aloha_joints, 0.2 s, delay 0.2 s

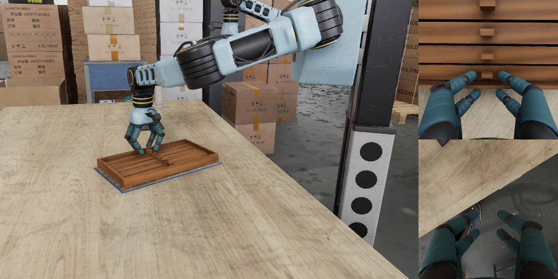R joints 71 79 -53 118 -84 108 -51, 393 -341 276, 0 0 -100, 0 -100 0, 30, tips 19 -23 131, 19 23 131, -19 23 131, -19 -23 131. L joints 69 28 -84 70 -106 79 97, 546 154 35, -1 -1 -100, 59 81 -1, 34, tips 19 23 130, 19 -27 131, -19 -21 131, -19 22 131. Torso joints 682. Base. Camera 90 1085 411, 24 -91 -32, -96 -26 2
[1.196, 0.486, -1.472, 1.226, -1.854, 1.384, 1.689, 0.31, 0.019, 0.023, 0.130, 0.019, -0.027, 0.131, -0.019, -0.021, 0.131, -0.019, 0.022, 0.131, 1.240, 1.374, -0.927, 2.058, -1.474, 1.879, -0.890, 0.27, 0.019, -0.023, 0.131, 0.019, 0.023, 0.131, -0.019, 0.023, 0.131, -0.019, -0.023, 0.131, 0.682, 0.000, 0.000, 0.000]

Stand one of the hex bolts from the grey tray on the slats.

[1.242, 0.515, -1.450, 1.290, -1.830, 1.448, 1.712, 0.25, 0.019, 0.023, 0.130, 0.019, -0.022, 0.131, -0.019, -0.021, 0.131, -0.019, 0.022, 0.130, 1.240, 1.374, -0.927, 2.059, -1.475, 1.878, -0.890, 0.27, 0.019, -0.023, 0.131, 0.019, 0.023, 0.131, -0.019, 0.023, 0.131, -0.019, -0.024, 0.131, 0.682, 0.000, 0.000, 0.000]
